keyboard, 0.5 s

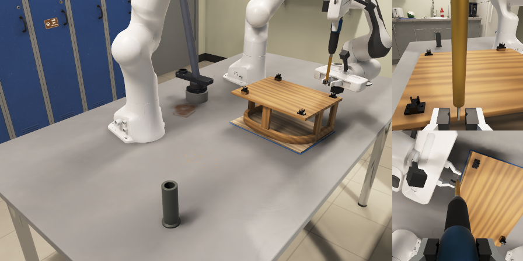R 476 252 1215, 2 100 -1, -50 0 -87, 34. L 487 458 1220, -83 0 -56, -56 0 83, 14. Camera 620, 0 47 88, 100 0 0

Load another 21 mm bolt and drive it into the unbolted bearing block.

R> a59 r10 s5 x34 L> d37 f5 w39 k2 l6
